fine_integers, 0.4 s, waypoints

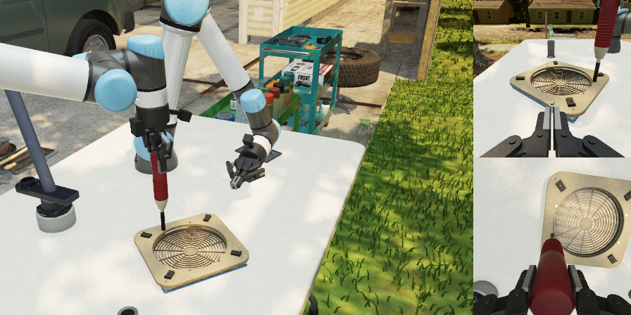R 310 55 233, 2 3 -100, 85 -53 0, 35. L 431 264 95, 0 -98 -20, -100 0 0, 2. Camera 871 -792 732, -35 83 -44, 92 39 1
31033,5480,23321,-27300,-15091,-465,3483,43148,26408,9500,13538,-13559,11060,171

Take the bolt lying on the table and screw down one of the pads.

31041,5487,24106,-27288,-15080,-495,2565,43155,26381,9502,13542,-13558,11059,0
